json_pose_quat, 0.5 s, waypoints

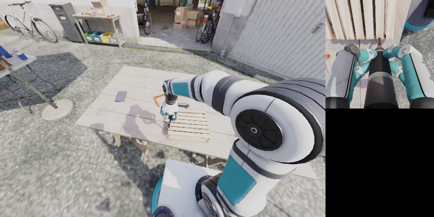R 422 250 983, -1 -2 -100, -68 73 -1, 29, tips 0 -22 145, 22 -7 145, 13 18 145, -13 18 144, -21 -7 145. Base. Head 13 51. Camera 16 205 1577, 61 14 -78, 22 -97 0
{"arm": {"position": [0.422, 0.250, 0.983], "rotation": [0.010, 0.367, -0.930, 0.007], "gripper": 0.029, "thumb": [0.000, -0.022, 0.145], "index": [0.022, -0.007, 0.145], "middle": [0.013, 0.018, 0.145], "ring": [-0.013, 0.018, 0.144], "little": [-0.021, -0.007, 0.145]}, "base": [0.000, 0.000, 0.000], "head": [0.224, 0.893]}

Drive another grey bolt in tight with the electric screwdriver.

{"arm": {"position": [0.418, 0.249, 0.983], "rotation": [0.014, 0.368, -0.930, 0.010], "gripper": 0.014, "thumb": [0.003, 0.004, 0.129], "index": [-0.016, 0.009, 0.112], "middle": [-0.007, -0.017, 0.112], "ring": [0.009, -0.011, 0.116], "little": [0.009, 0.003, 0.123]}}
